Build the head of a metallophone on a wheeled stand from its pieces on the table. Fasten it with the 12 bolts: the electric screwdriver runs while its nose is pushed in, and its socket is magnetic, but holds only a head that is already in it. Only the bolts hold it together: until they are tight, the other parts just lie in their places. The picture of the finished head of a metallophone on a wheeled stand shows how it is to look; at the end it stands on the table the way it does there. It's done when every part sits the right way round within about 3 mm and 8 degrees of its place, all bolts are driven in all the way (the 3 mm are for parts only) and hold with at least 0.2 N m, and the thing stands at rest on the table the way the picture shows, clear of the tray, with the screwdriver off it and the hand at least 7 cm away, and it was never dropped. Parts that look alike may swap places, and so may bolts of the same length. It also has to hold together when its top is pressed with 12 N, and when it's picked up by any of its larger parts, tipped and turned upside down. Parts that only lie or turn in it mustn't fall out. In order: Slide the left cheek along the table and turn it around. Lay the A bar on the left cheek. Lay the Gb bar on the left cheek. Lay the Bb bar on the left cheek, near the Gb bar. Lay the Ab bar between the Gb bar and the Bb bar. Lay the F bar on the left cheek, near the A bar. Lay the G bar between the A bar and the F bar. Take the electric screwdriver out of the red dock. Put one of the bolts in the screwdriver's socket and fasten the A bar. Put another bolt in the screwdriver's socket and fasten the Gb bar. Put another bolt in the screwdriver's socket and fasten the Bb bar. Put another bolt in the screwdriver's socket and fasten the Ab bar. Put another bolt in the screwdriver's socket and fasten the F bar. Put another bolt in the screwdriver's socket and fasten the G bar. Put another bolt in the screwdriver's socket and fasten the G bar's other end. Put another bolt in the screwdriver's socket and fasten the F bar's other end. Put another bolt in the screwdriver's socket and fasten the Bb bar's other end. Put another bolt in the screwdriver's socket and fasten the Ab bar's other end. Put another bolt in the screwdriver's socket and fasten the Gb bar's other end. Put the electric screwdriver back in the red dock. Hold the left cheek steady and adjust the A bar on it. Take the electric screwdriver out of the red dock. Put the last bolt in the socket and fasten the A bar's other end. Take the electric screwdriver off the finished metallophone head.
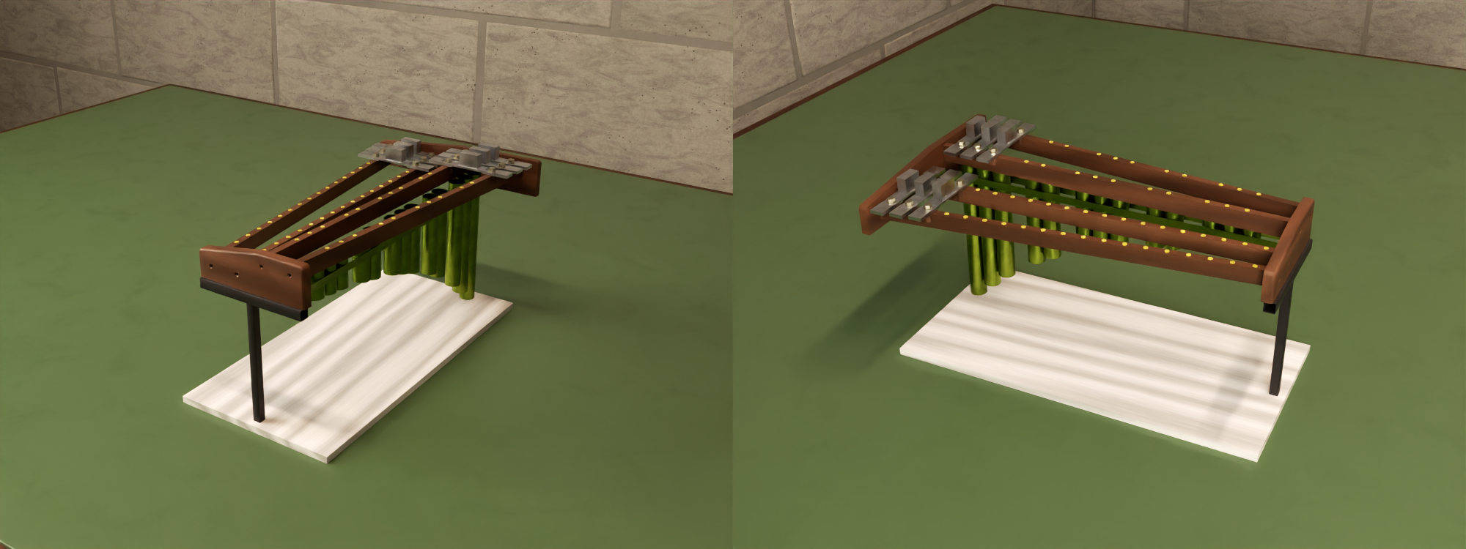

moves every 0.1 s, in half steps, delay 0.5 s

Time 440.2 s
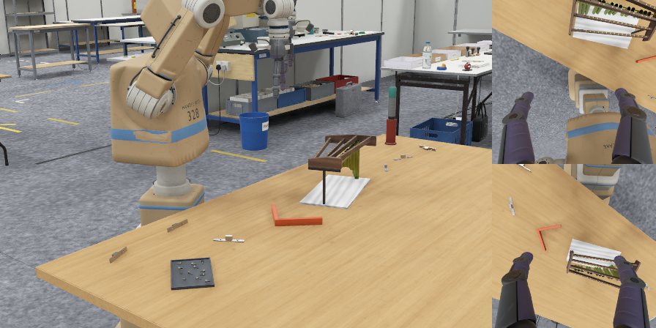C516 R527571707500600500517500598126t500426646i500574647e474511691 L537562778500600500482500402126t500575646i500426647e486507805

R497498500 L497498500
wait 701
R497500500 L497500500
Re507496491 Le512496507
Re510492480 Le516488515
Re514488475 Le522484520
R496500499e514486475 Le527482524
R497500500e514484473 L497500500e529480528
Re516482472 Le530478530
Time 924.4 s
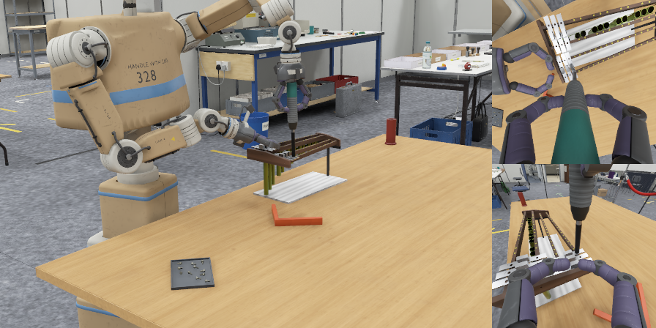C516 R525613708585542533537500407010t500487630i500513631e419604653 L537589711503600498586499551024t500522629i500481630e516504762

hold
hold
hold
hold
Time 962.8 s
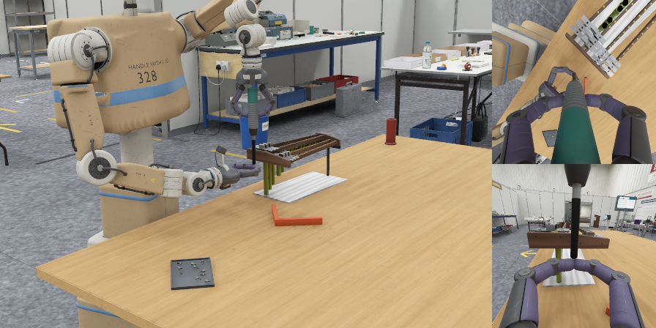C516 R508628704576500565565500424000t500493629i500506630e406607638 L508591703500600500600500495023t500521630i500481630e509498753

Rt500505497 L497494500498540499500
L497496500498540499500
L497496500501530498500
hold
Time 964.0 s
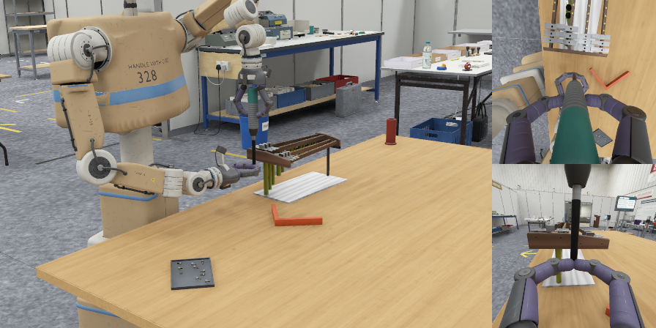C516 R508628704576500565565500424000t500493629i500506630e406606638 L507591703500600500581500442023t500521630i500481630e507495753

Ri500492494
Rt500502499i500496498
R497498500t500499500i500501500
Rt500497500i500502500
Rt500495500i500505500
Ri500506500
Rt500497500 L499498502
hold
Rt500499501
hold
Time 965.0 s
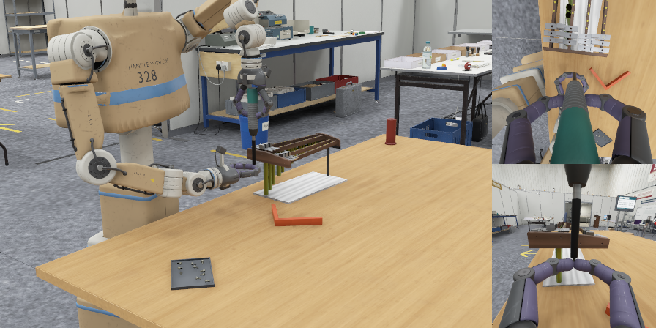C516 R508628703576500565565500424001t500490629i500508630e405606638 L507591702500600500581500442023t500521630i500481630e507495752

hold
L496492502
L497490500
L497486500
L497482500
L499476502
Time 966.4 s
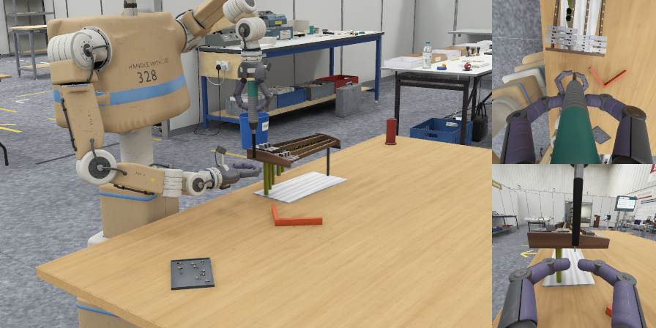C516 R508628704576500565565500424009t500487630i500513630e405606638 L507584702500600500581500442023t500521630i500481630e505491754

hold
hold
hold
hold
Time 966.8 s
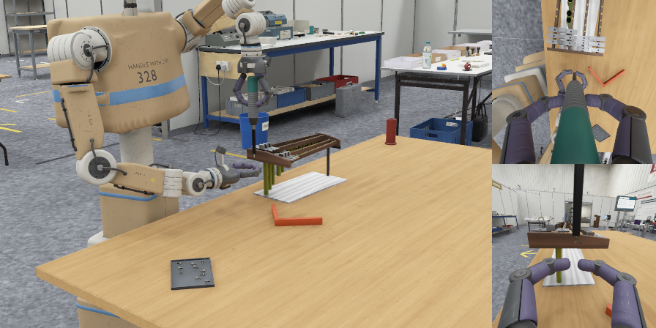C516 R508628704576500565565500424009t500487630i500513630e405606638 L507583702500600500581500442023t500521630i500481630e505491754

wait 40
L497492500500498500500
L497482500500482500500e493492502
L498470503500464500500
L503462515500446500500
L508462522500440500500
Re509496492 L508476519500460500500
R500498503e512494484
R499490502497502500500 L501496506500490500500
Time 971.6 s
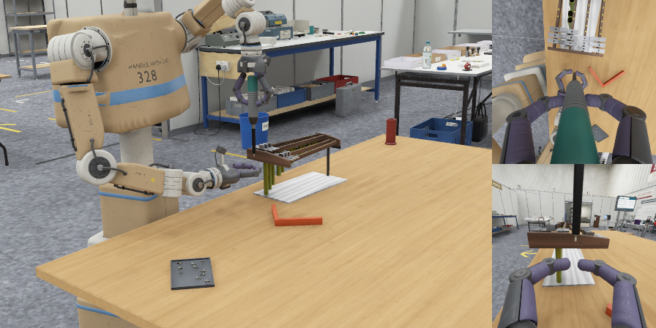C516 R508628704576500565565500424009t500487630i500513630e405607638 L507581702500600500586500449023t500521630i500481630e504489755

R497464500489508507500e488500483 L510492523500466500500
R499434504481516515500 L520488543501438498500
R508412509474524523500 L524492554501426498500
R524408511475530529500 L524496554500424500500e516508545
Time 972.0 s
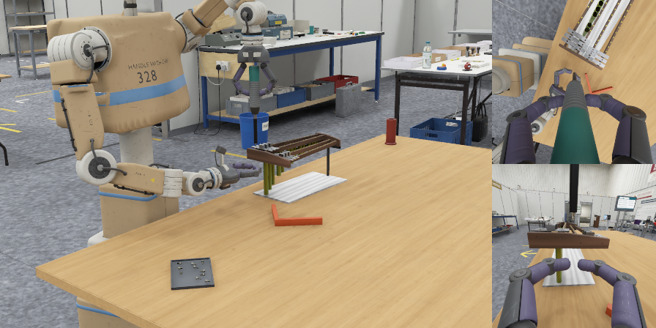C516 R508628704576500565565500424009t500487630i500513630e406606637 L509575706500600500598500480023t500521630i500481630e505488759

R552434515481534534500 L525500550500426500500
R569472518487532533500 L523506543500430500500
R556508516494524528500 L513516525502442501500
R531524509497516520500 L504524511502454501500
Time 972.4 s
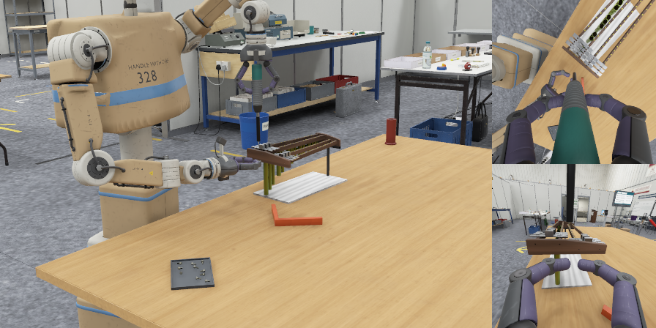C516 R509620704580511559560497420009t500487630i500513630e404607636 L512574711501600501599499511023t500521630i500481630e507489766

R509518502498508509500 L496524502501476498500
L494520501501492498500
R497498500 L496508499
hold
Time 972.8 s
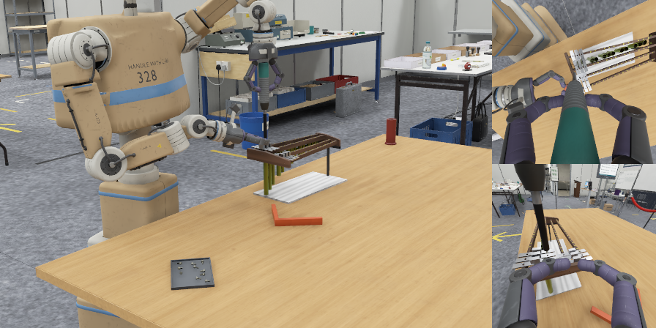C516 R520609707585536538541498409009t500487630i500513630e415605651 L518576721500600500581500559023t500521630i500481630e511492774

hold
hold
L496496499498500499500
Le497496500
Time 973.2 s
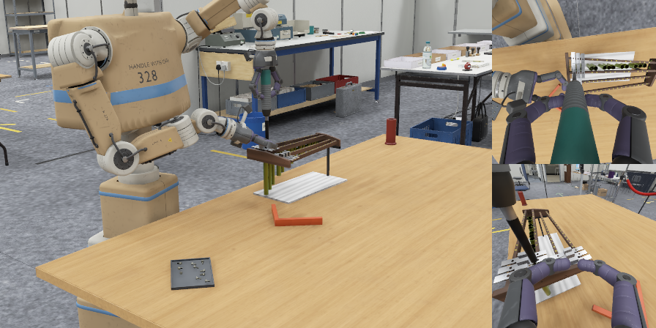C516 R523613707585542533537499407009t500487630i500513630e416605654 L518581722500600501570499571023t500521630i500481630e513495774

hold
hold
hold
hold
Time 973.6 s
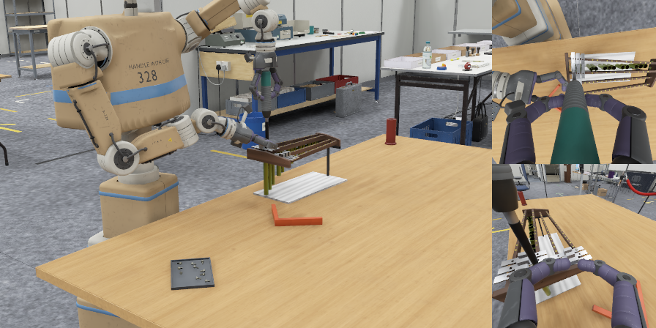C516 R523613707585542533537499407009t500487630i500513630e416605654 L518581722500600501570500571023t500521630i500481630e513495774

hold
hold
hold
hold
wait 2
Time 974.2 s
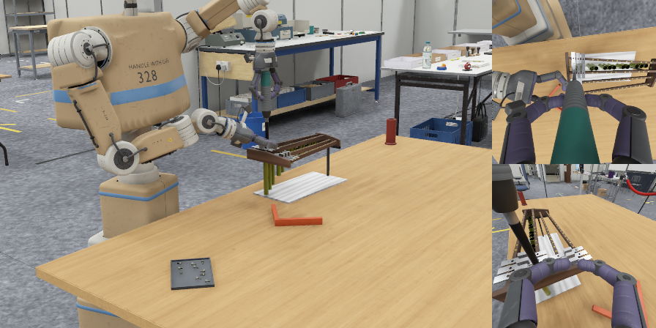C516 R523613707585542533537499407009t500487630i500513630e416605654 L518581722500600500570500571023t500521630i500481630e512495774

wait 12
L497496498
L498498496
hold
L497496498
L496498499
L496502499
hold
hold
hold
hold
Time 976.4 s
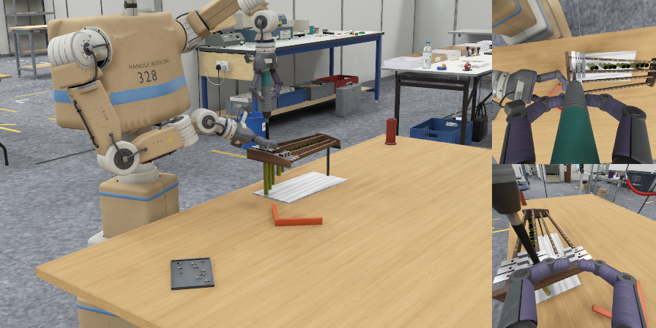C516 R523613707585542533537499407009t500487630i500513630e416605654 L518582722500600500570500571023t500521630i500481630e513495774

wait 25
L498498499
L498500499
L497502498
L496500499
L496498499
hold
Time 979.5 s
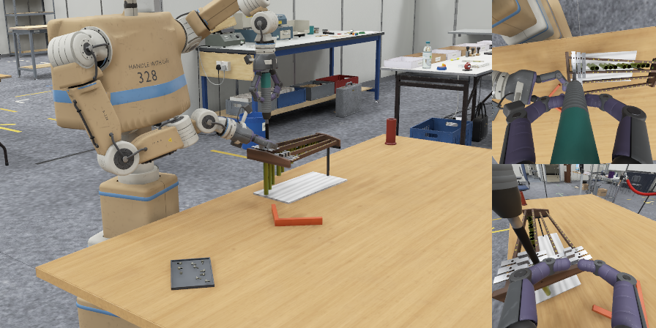C516 R523613707585542533537499407009t500487630i500513630e416605654 L518583722500600500570500571023t500521630i500481630e513495774

hold
hold
hold
hold
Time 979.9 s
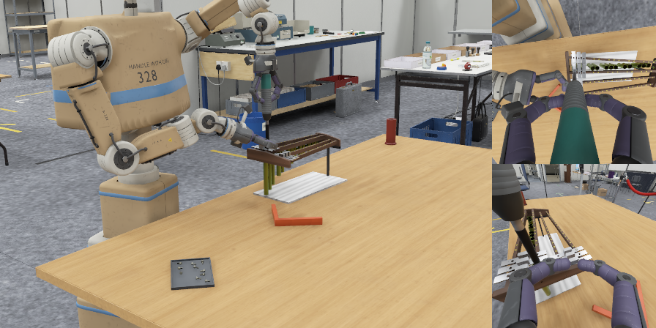C516 R523613707585542533537499407009t500487630i500513630e416605654 L518583722500600500570500571023t500521630i500481630e513496773

hold
hold
hold
hold
hold
hold
hold
hold
Li500521487
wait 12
L496494499
L496492499
hold
L497496500
L497500500
hold
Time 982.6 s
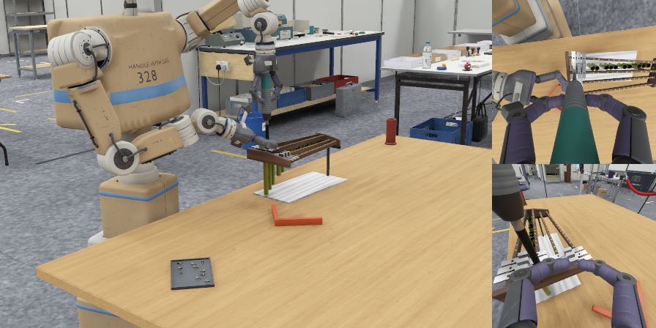C516 R523613707585542533537499407009t500487630i500513630e416605654 L518583722500600500570500571023t500521630i500481630e513496773

hold
hold
hold
hold
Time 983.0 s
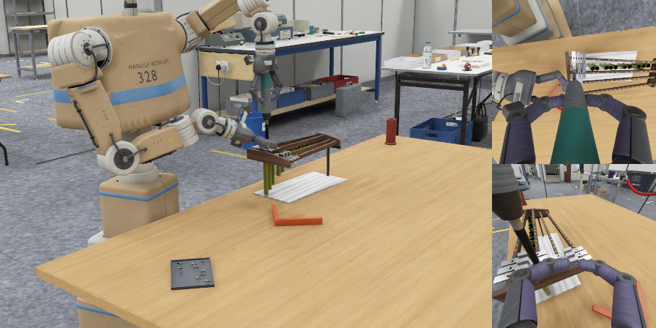C516 R523613707585542533537499407009t500487630i500513630e416605654 L518584722500600500570500571023t500521630i500481630e513496774

hold
hold
hold
hold
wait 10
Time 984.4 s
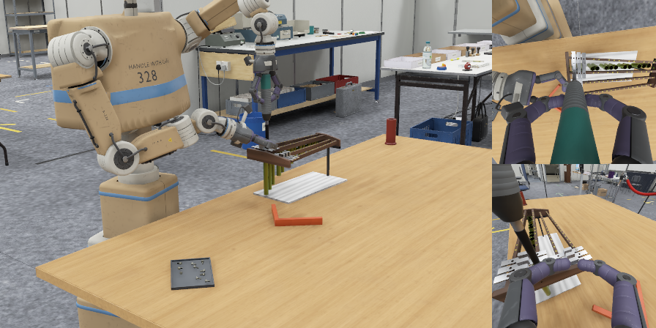C516 R523613707585542533537499407009t500487630i500513630e416605654 L518584722500600500570500571023t500521630i500481630e513496774

hold
hold
hold
hold
hold
hold
hold
hold
hold
hold
hold
hold
L496498499
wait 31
L498502499
L498504499
L496504499t500487494
L496504499
hold
hold
hold
hold
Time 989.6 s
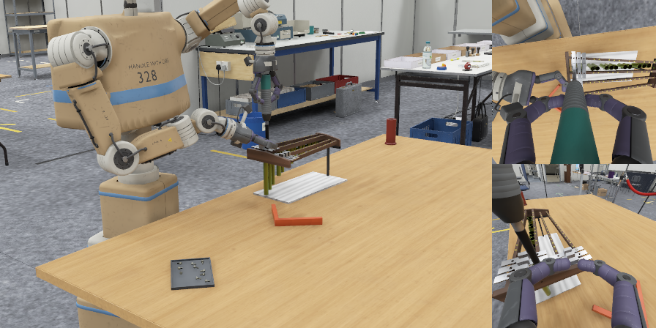C516 R523613707585542533537499407009t500487630i500513630e416605654 L518584722500600500570500571023t500521630i500481630e513496773

hold
hold
hold
hold
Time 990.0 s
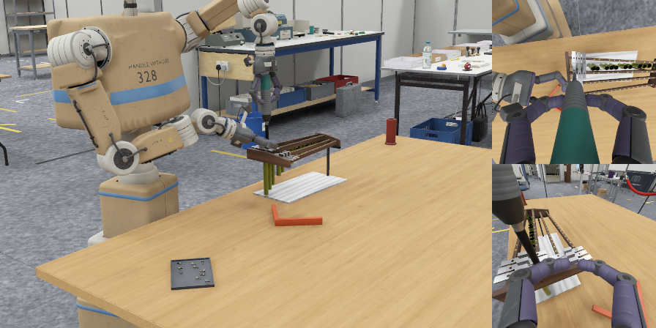C516 R523613707585542533537499407009t500487630i500513630e416605654 L518584722500600500570499571023t500521630i500481630e513496773

hold
hold
L497502500
hold
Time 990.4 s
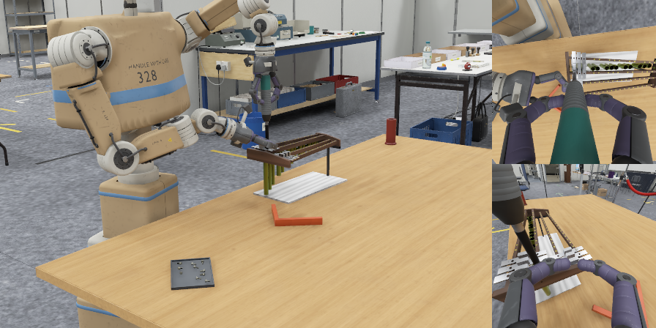C516 R523613707585542533537499407009t500487630i500513630e416605654 L518584722500600500570500571023t500521630i500481630e513496773

hold
hold
hold
hold
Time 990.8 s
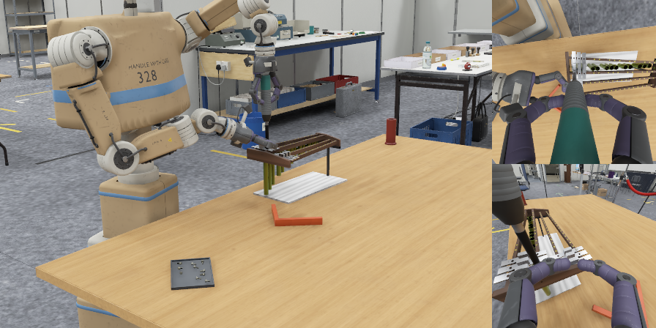C516 R523613707585542533537499407009t500487630i500513630e416605654 L518584722500600500570500571023t500521630i500481630e513496773

hold
hold
hold
hold
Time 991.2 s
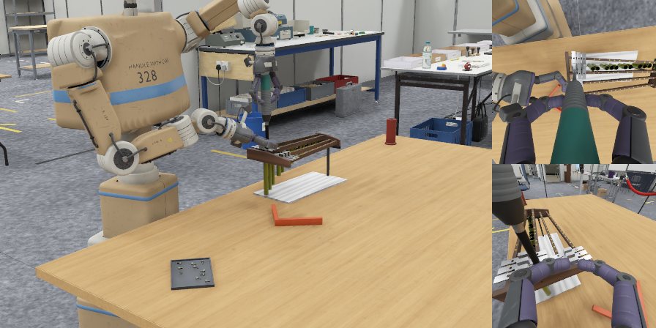C516 R523613707585542533537499407009t500487630i500513630e416605654 L518584722500600500570500571023t500521630i500481630e514497773

hold
hold
hold
hold
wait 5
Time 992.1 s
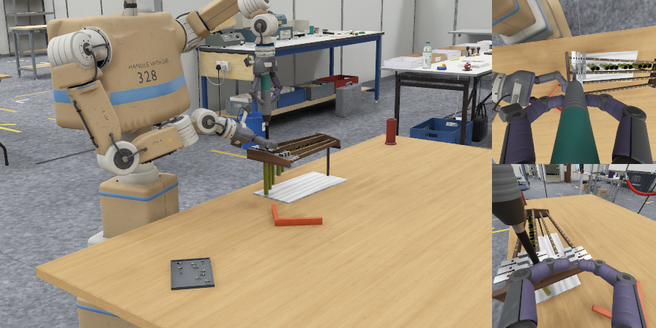C516 R523613707585542533537499407009t500487630i500513630e416605654 L518584722500600500570500571023t500521630i500481630e514497773

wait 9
L496502499
L496508499
L496512499
L497512500
L497510500i500521488
L497512500
L497514500
L497516500t500487493i500520489
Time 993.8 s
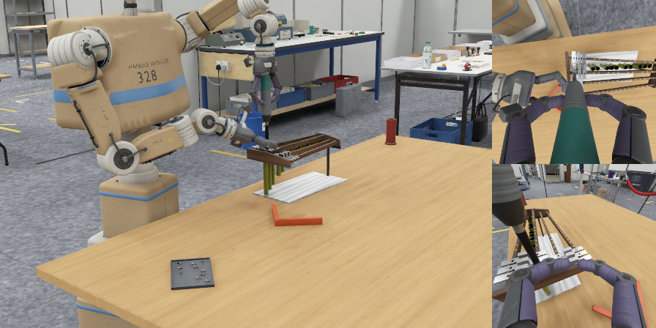C516 R523613707585542533537499407009t500487630i500513630e416605654 L518585722500600500570500571024t500521630i500481630e514497773

Lt500487494
hold
hold
L499516502
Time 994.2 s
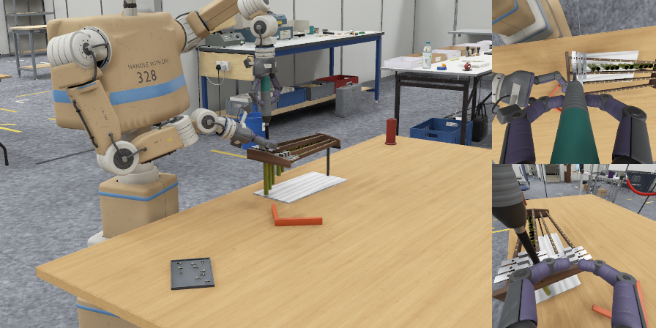C516 R523613707585542533537499407009t500487630i500513630e416605654 L518586722501600500570499571024t500522629i500481629e514497773

hold
hold
hold
hold
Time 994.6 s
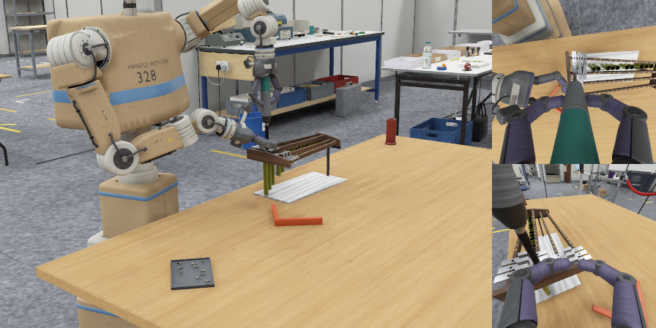C516 R523613707585542533537499407009t500487630i500513630e417605654 L518586721500600500570499571024t500522629i500481629e514497773

L496516502
hold
hold
hold
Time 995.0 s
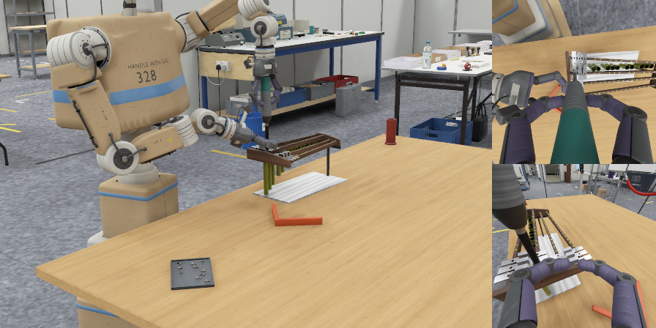C516 R523613707585542533537499407009t500487630i500513630e417605654 L518586721500600500570500571024t500522629i500481629e514498773

hold
hold
hold
hold
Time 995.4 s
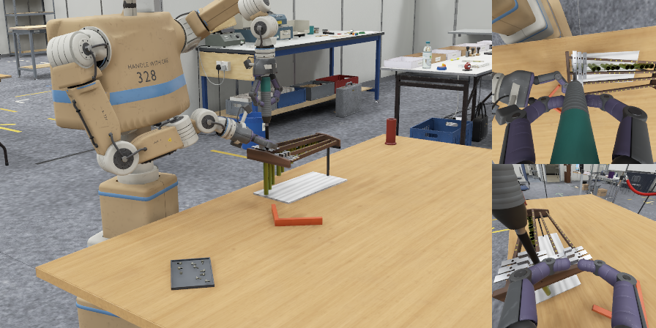C516 R523613707585542533537499407009t500487630i500513630e417605654 L518586721500600500570500571024t500522629i500481629e514498773

hold
hold
hold
hold
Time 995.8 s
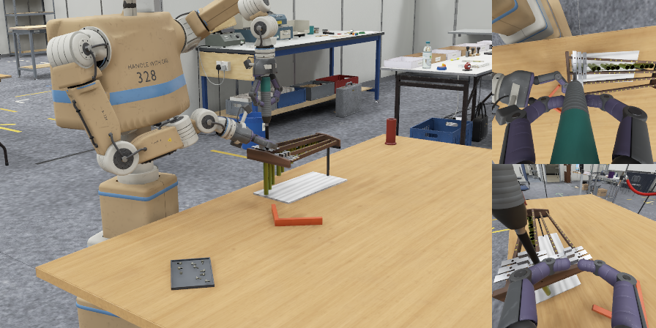C516 R523613707585542533537499407009t500487630i500513630e417605654 L518586721500600500570500571024t500522629i500481629e514498773

hold
hold
hold
hold
